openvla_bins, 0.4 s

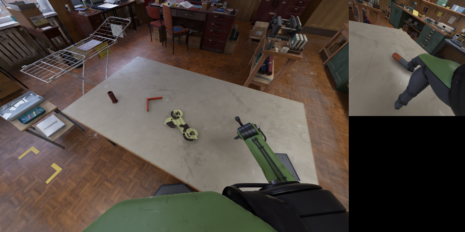R 432 125 706, 2 43 90, 99 -15 5, 96, tips 15 -13 123, 24 105 124, 6 106 125, -10 40 66. Base. Head -5 54. Camera 1481, 0 -59 -81

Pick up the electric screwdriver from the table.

148 149 117 129 145 137 255 128 128 128 128 128 128 128 128 128 128 128 128 128 128 134 128 128
